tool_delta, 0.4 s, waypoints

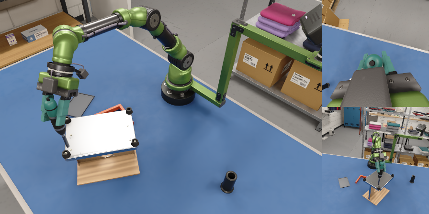R -293 556 483, -20 78 -59, -95 0 33, 37. Camera 913, 0 72 69, 100 -1 0

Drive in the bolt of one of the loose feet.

R517501505491500510463
